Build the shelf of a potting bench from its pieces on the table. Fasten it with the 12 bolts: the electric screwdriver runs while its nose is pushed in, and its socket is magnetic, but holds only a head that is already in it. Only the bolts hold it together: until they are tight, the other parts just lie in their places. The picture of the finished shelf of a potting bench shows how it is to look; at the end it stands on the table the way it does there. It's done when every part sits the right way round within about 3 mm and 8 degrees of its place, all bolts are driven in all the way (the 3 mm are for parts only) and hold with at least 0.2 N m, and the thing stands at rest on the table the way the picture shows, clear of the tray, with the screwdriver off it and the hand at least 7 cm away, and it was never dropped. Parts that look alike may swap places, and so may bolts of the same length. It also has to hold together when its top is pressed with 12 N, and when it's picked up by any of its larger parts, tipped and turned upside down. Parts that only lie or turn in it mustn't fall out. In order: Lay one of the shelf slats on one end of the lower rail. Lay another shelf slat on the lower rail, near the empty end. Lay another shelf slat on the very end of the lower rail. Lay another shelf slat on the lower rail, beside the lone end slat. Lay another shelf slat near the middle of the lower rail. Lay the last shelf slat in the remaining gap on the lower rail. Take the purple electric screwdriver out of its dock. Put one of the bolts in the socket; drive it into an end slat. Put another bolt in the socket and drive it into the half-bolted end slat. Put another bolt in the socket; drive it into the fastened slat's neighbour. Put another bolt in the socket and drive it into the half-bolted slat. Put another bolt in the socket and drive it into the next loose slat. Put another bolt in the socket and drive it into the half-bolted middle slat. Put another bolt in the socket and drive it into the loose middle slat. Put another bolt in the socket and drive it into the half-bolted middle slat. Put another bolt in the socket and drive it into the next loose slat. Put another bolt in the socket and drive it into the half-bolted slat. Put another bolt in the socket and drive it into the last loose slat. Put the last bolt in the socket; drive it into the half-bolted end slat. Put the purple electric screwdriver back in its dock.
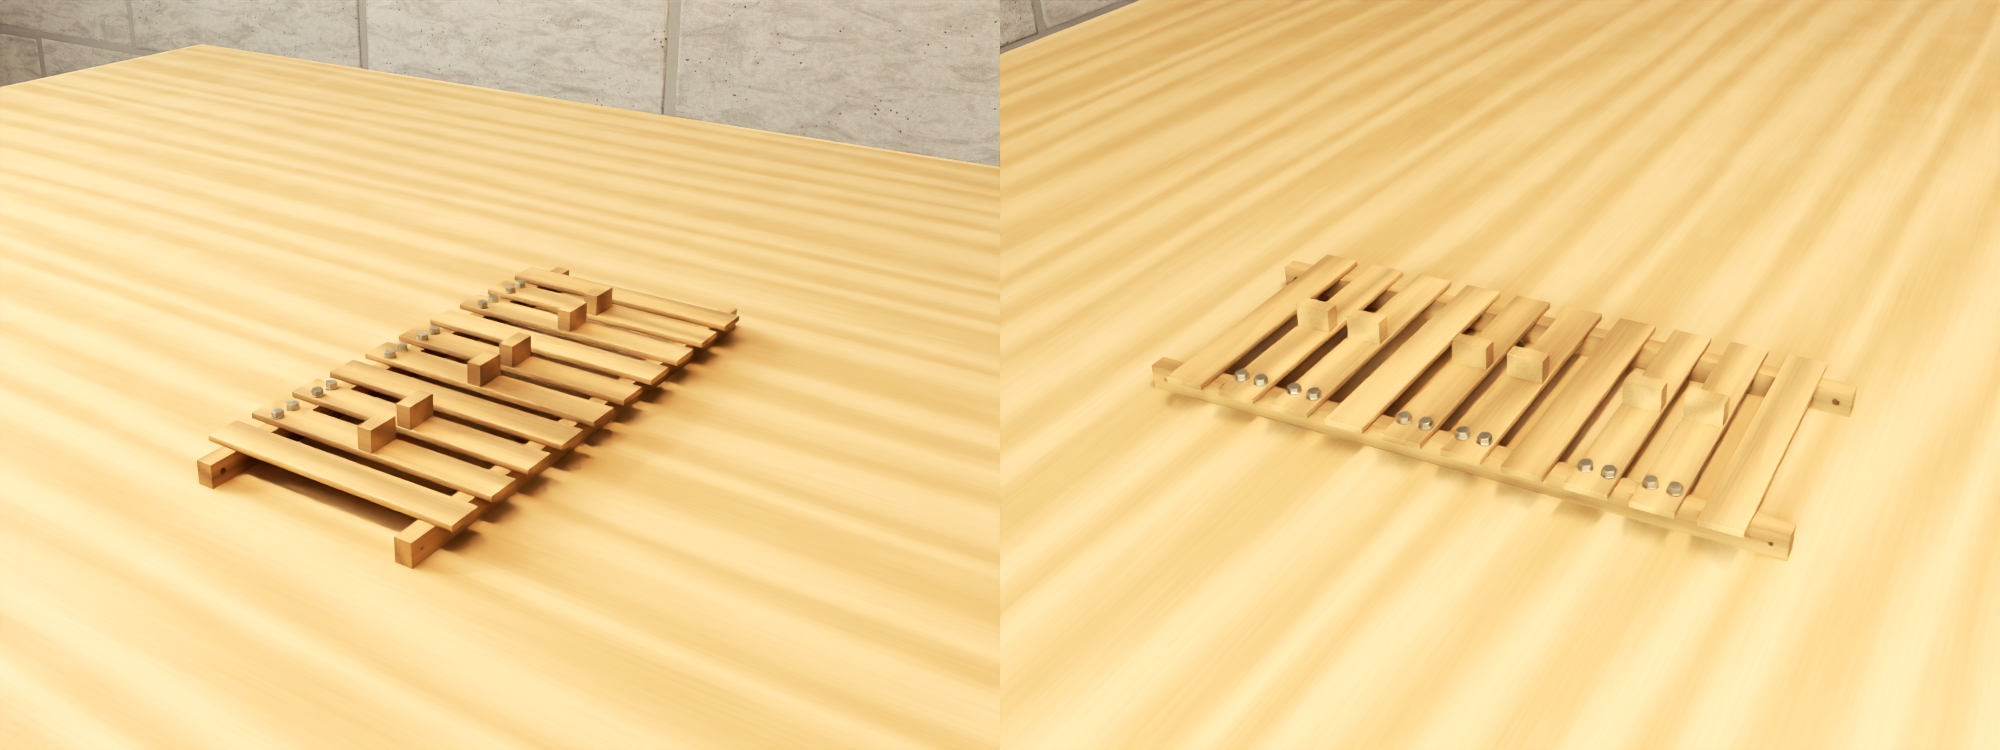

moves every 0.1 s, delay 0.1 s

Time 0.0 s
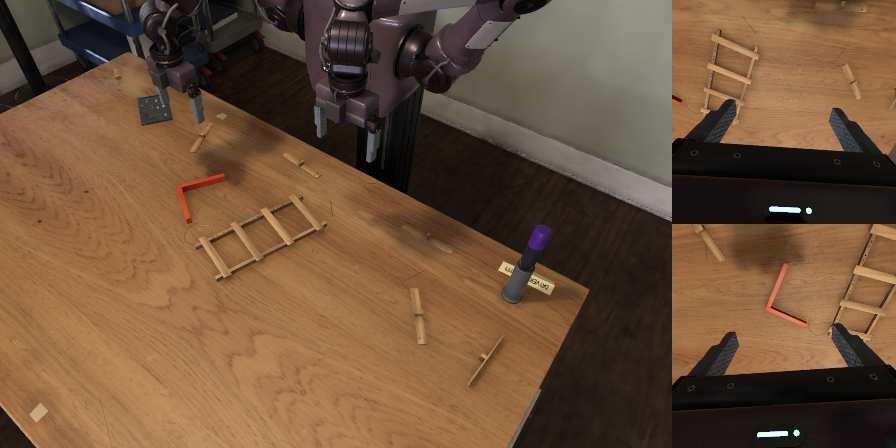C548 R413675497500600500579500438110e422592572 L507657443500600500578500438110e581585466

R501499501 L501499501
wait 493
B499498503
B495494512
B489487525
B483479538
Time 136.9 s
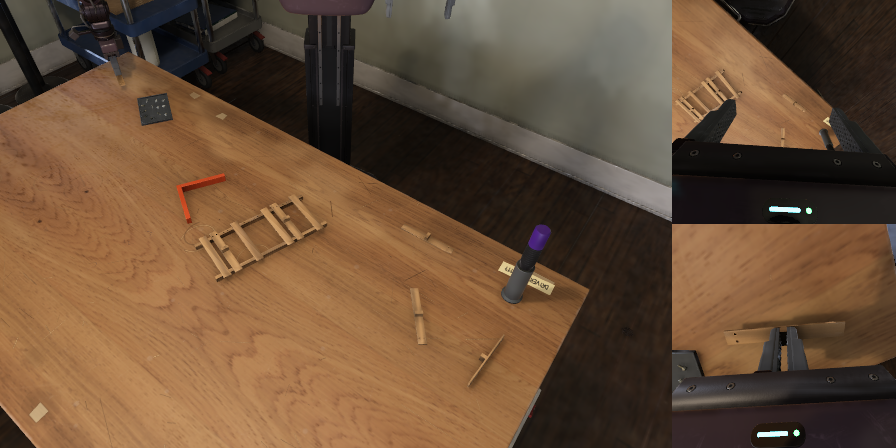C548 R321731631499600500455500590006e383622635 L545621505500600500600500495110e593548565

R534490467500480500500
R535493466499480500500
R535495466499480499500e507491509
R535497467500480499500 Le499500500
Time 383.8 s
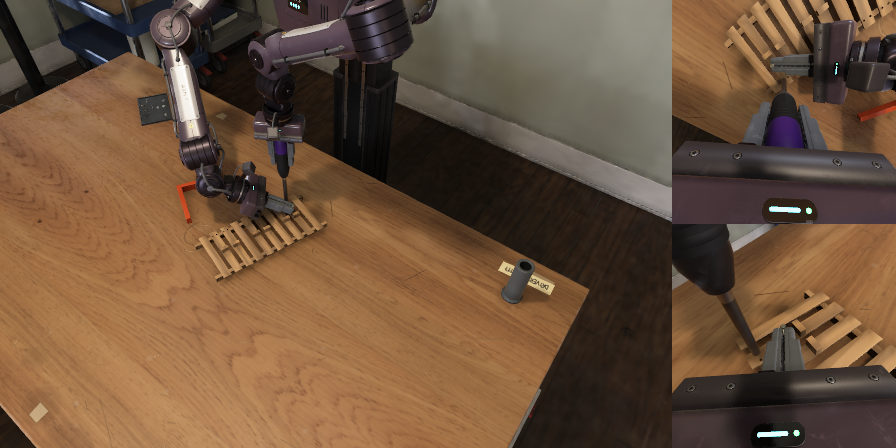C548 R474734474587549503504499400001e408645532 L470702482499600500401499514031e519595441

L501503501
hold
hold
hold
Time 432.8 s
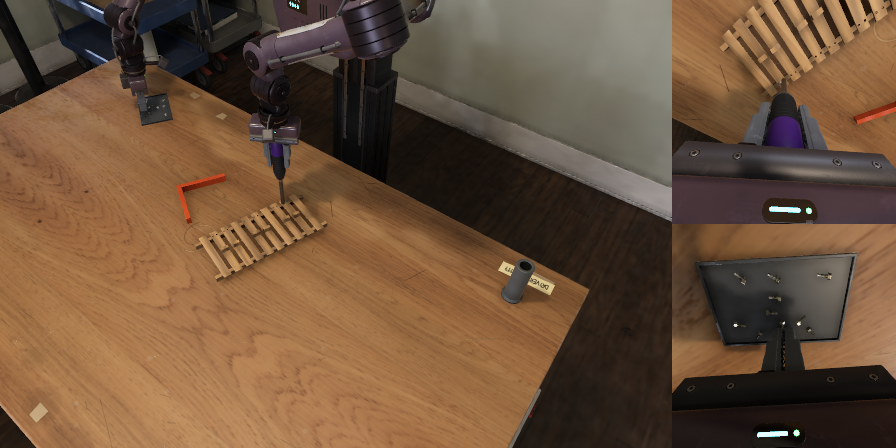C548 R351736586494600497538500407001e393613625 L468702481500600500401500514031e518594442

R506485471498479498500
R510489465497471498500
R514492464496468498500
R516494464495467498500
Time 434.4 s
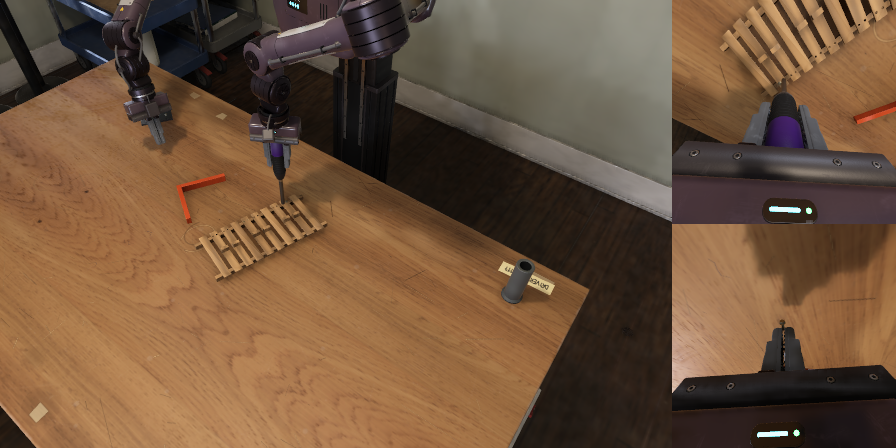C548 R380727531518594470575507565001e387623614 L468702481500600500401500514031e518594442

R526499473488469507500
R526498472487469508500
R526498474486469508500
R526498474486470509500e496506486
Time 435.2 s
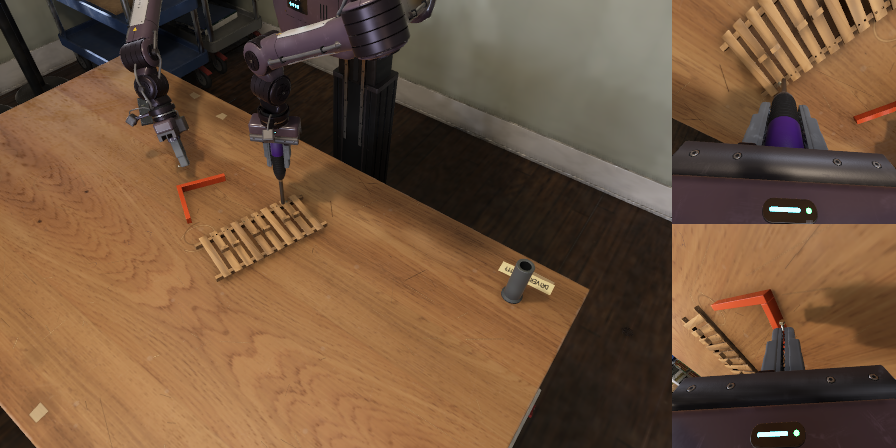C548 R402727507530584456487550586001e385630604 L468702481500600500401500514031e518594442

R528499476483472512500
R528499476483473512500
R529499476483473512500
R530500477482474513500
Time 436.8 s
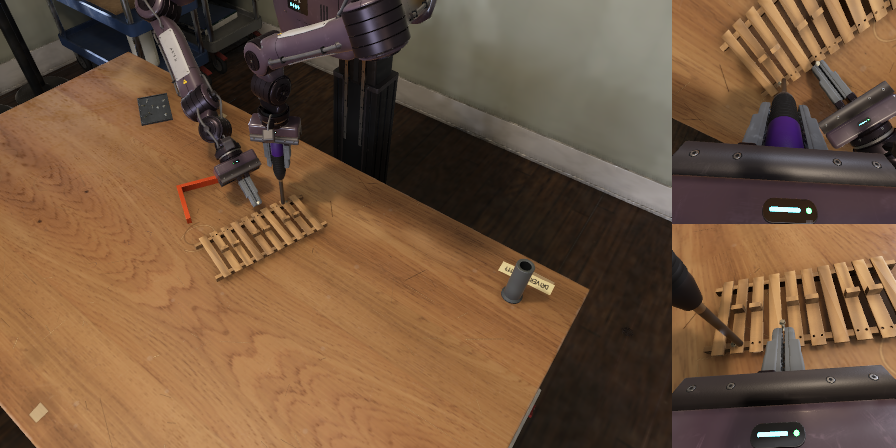C548 R454729473549558435418506443001e389648575 L468702481500600500401500514031e518594442

R509508502
R504507502499499501500
R501505501
R501504500
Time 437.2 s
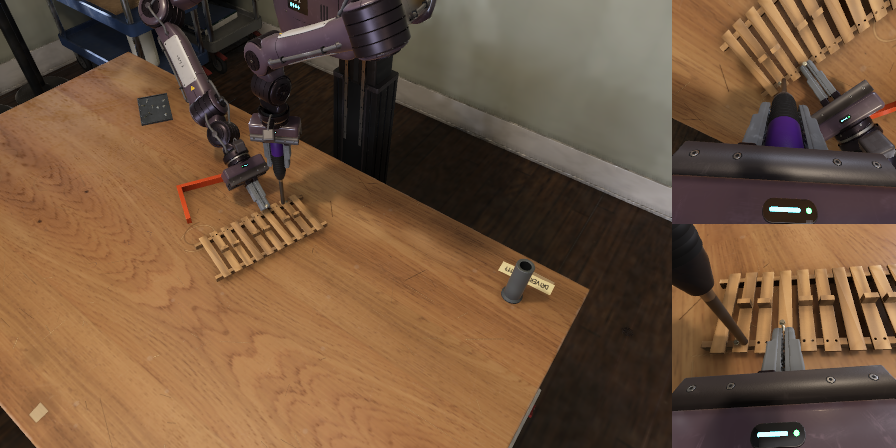C548 R458733473549557434420500440001e391651573 L468702481500600500401500514031e518594442

R501503501
R500503501
R500503501
R499504501
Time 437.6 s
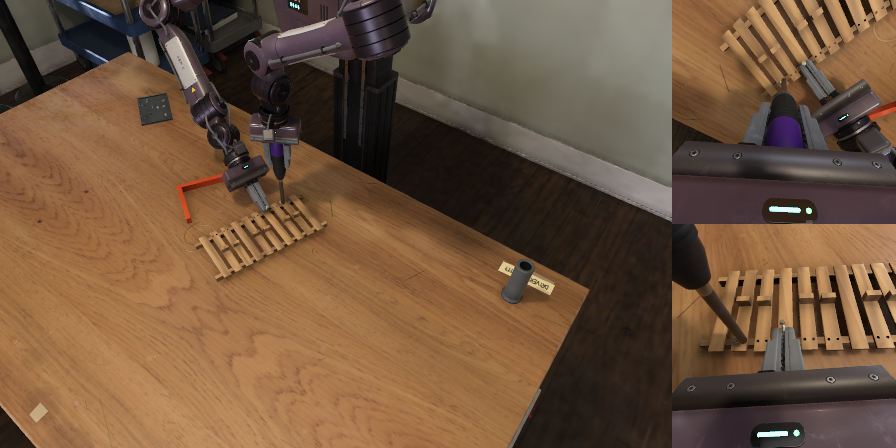C548 R458734473550557434420500440001e391651573 L468702481500600500401500514031e518594442

hold
L501503500
hold
hold
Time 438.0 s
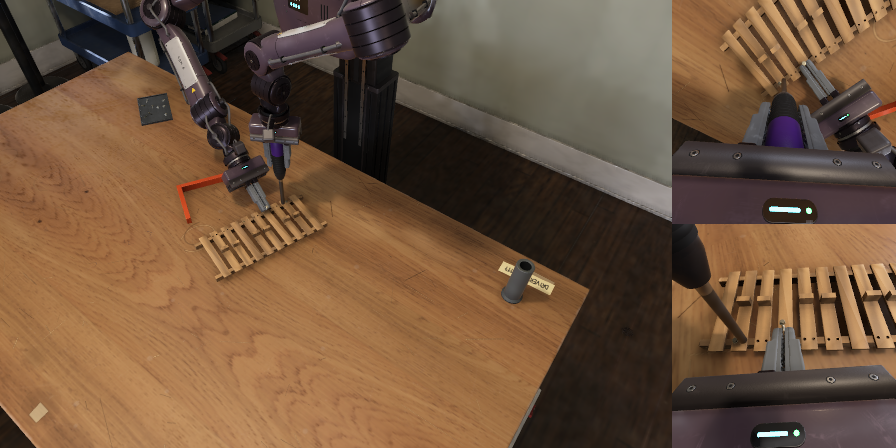C548 R458734473550556434420500439001e391651573 L468702481500600500401500514031e518594442

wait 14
L501502500
L501501501
L500500501
L501498501
L501496500
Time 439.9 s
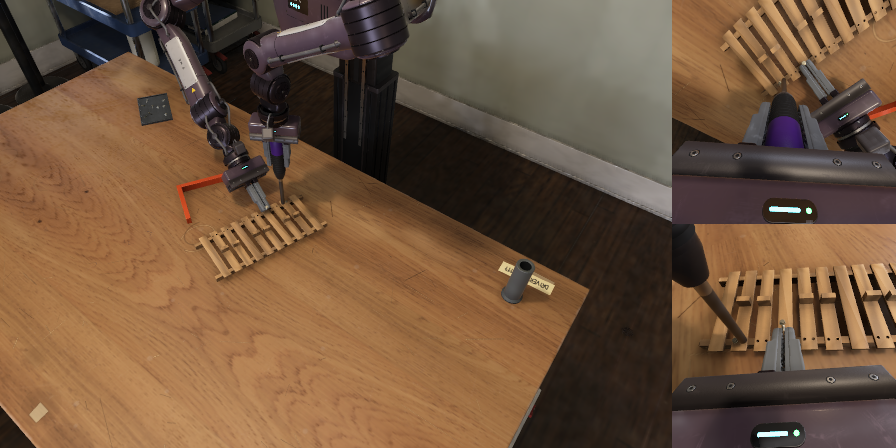C548 R458734473550556434420500439001e391651573 L468701481500600499401500514031e517593442

L501495500
R500503501 L500490501
R500501501 L500485501
R500499501 L501488501
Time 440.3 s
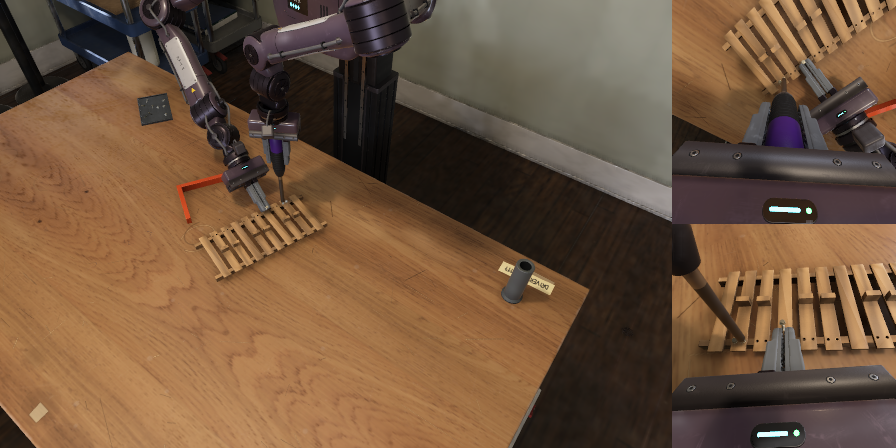C548 R458734473550556434420500440001e391651573 L468698481500600500401500514031e518592442

R501497501 L501494501
R501494500
R500492500
R499489504499501500500 L501496501
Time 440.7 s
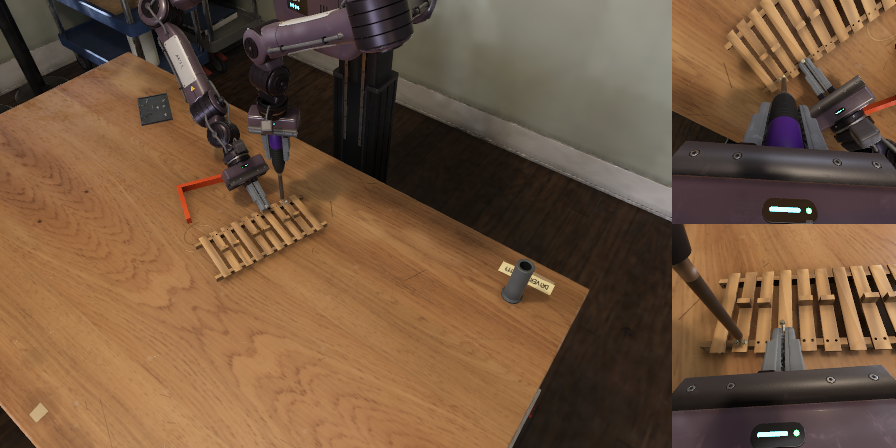C548 R457732473549557434420500440001e391651573 L468696481500600500401500514031e519591443

R496485508498503499500 L501493501
R492485515495507498500 L498488502500504500500
R487490523492511497500 L494484505500510500500e496488505
R485495527490513495500 L488483508500518500500
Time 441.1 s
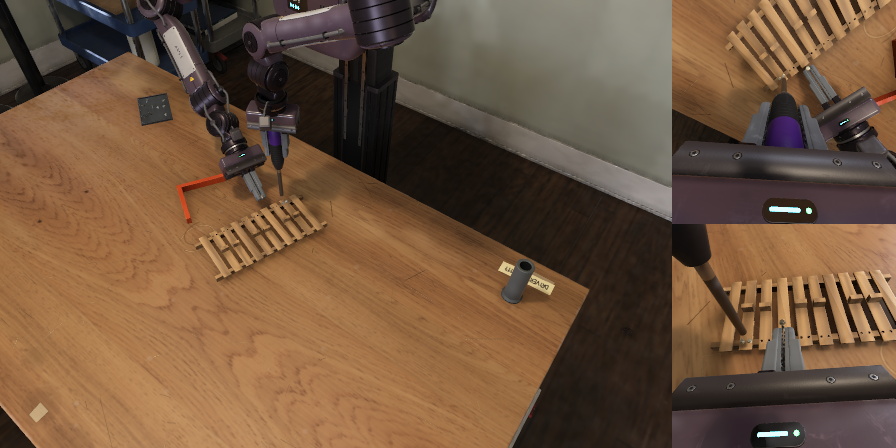C548 R455727478545553428416498446001e389648579 L467693481500600500402500518031e520589443

R484497527489513494500 L483484511500526500500
R485499525489511495500 L480485512500531501500
R486500522490510495500 L479487512500532501500e481487514
R490500517491508495500 L478488511500532500500
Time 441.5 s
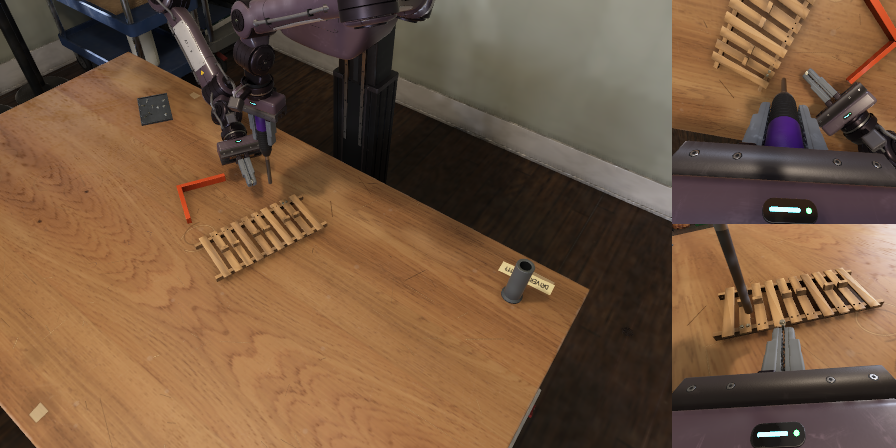C548 R448726489534538414407498462001e391649594 L459686486500600500417500556031e514583447

R493500512493506496500 L479489511500532500500
R496500505495504498500 L480491511500529501500
R500499499 L483494510500526501500
R503500497499501500500 L488497508500521500500
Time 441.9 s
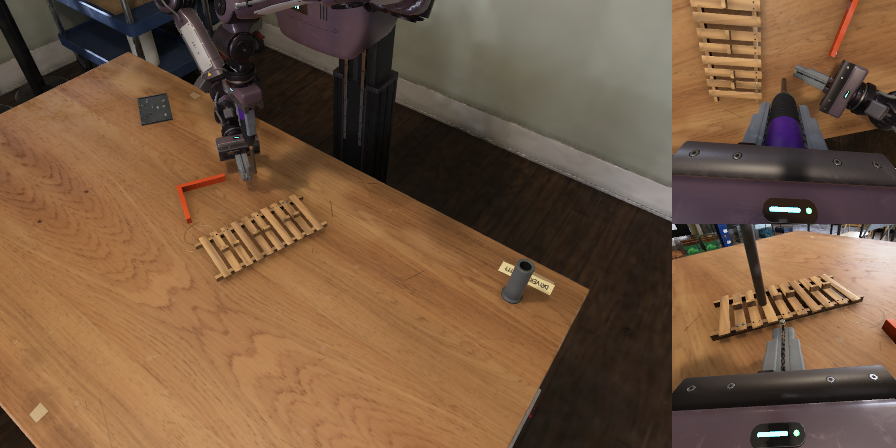C548 R445726494529528408405499470001e394651599 L449682491500600500451500587031e506579454

R502500498500501500500 L491500506500516501500
L495503504500510501500
L499505502500504500500
R501499500 L501504500500501500500
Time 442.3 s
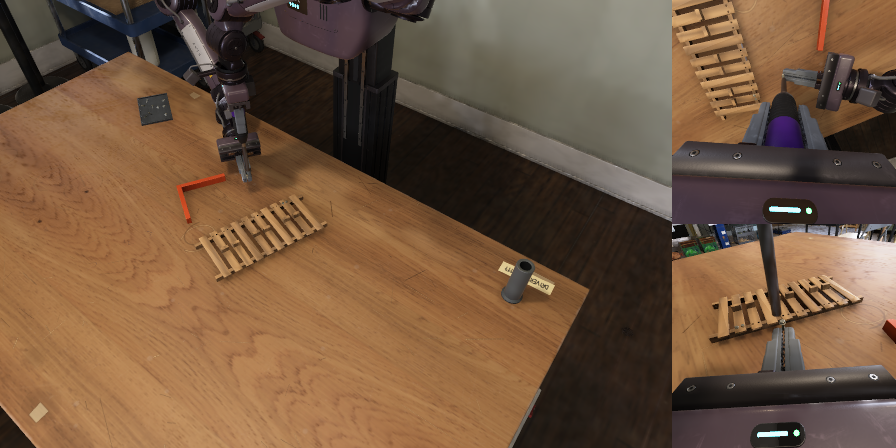C548 R445726493528527408404500471001e394652599 L446683493499600500470500595031e501578457

hold
hold
hold
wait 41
L501500500
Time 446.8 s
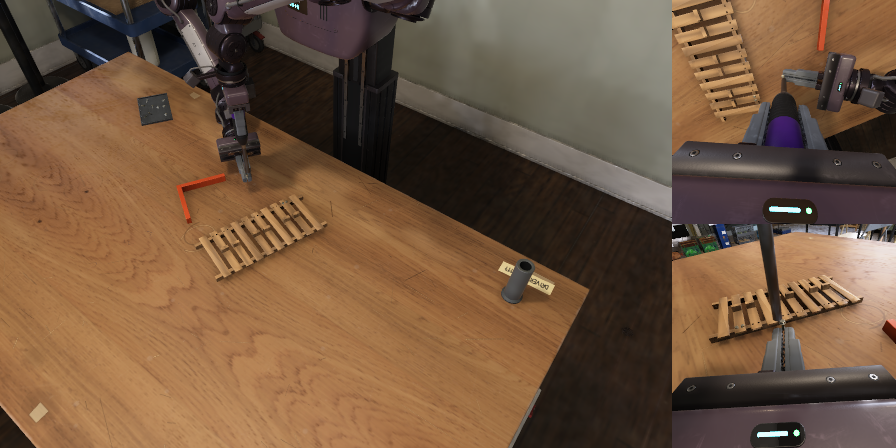C548 R445726493528527408404500471001e394652599 L446684493499600500471500596031e501579457

L499503498e497500503
L499504498
L499503499
L500503499
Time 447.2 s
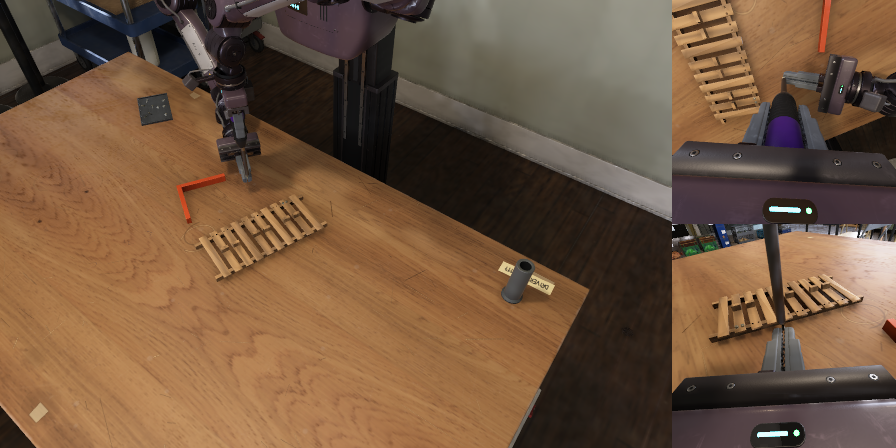C548 R445726493528528408404500471001e394652599 L445686493500600500471500596031e500579458

L502503500
L502502500
L502502500
hold
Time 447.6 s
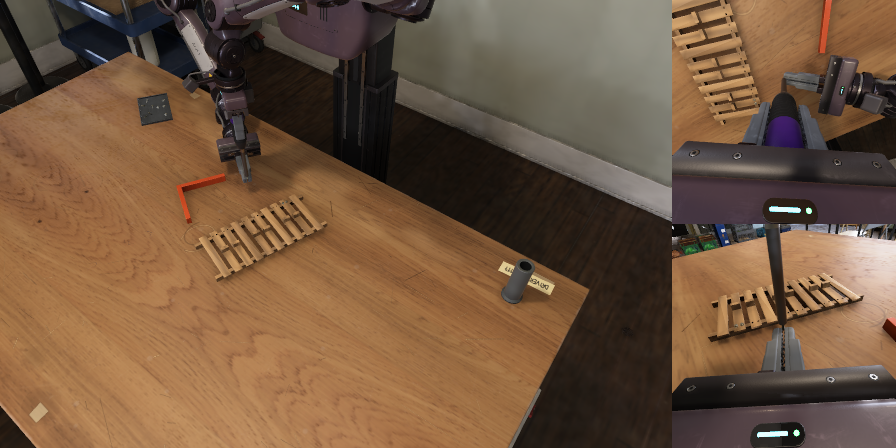C548 R445726493528528408404500471001e394652599 L445687492500600500471500596031e500579458

hold
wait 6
L502501501500493500500
L502501500500480500500
L502502500500467500500
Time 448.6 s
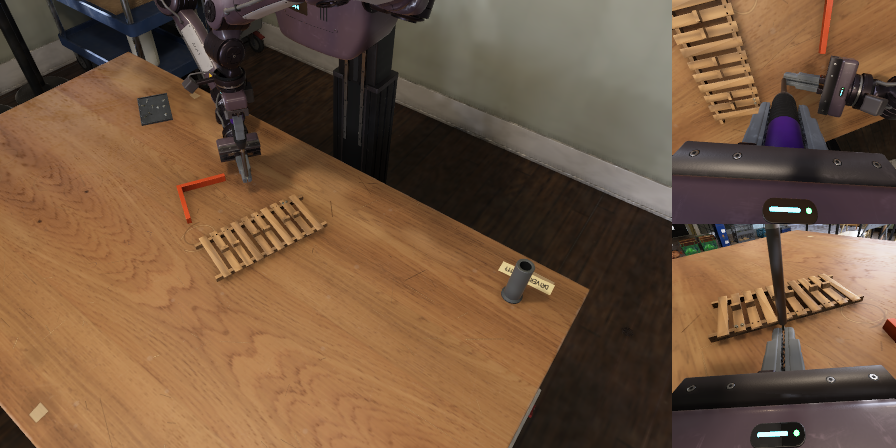C548 R445726493528528408404500471001e394652599 L445687492500600500467500594031e499580458

L503502500500456500500
L503501500500451501500e501514493
L503501500500450500500
L503501500500452500500
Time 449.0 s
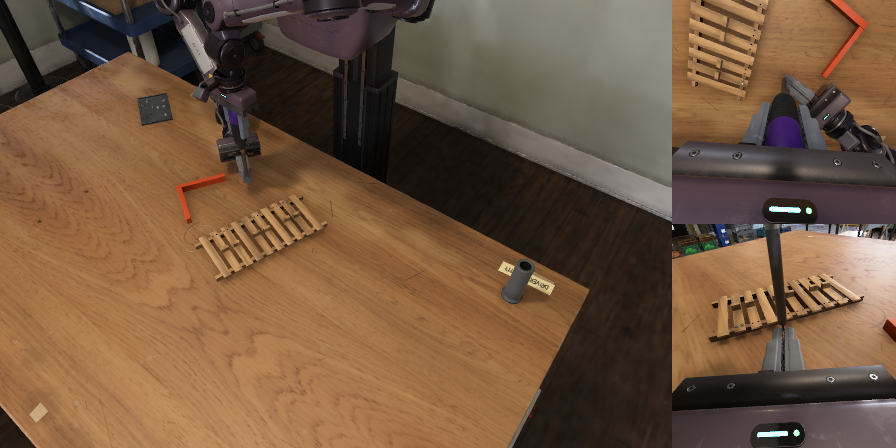C548 R445726493528528408404500471001e394652599 L445687492499600500419500558031e500585455

L503502500500457500500
L503502500500467500500
L502501500500478500500e499505499
hold
